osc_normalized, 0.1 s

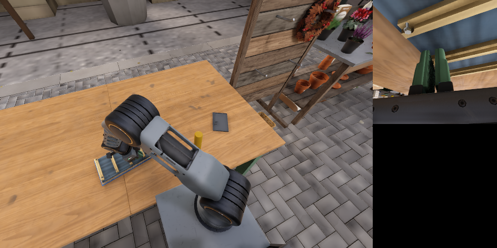R 431 231 43, -1 -34 -94, 100 -1 -1, 6. Base. Camera 9 138 774, 56 -23 -79, -38 -92 0

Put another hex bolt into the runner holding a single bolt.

[0.000, 0.000, 0.000, 0.000, 0.000, 0.000, 1.00, 0.000, 0.000, 0.000]
